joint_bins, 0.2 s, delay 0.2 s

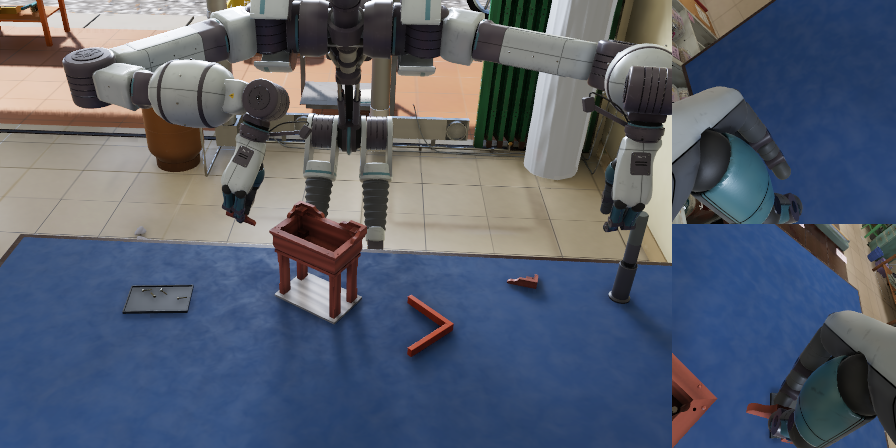R joints 113 51 -86 129 58 -106 89, 604 -196 987, -19 -15 -97, 92 -36 -12, 0, tips 22 46 153, 25 69 155, 9 56 78. L joints 111 69 -68 86 83 -92 16, 713 546 1084, -40 -2 -92, -92 -2 40, 8, tips 22 -38 153, 23 -78 155, 9 -55 93. Torso joints 431. Base. Camera 1868 103 1803, -83 -6 -55, -7 100 0

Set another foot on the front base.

144 114 108 129 126 133 181 1 128 128 128 128 128 128 128 128 128 127 128 129 128 128 128 128 17 128 128 128 128 128 128 128 128 128 128 128 128 128
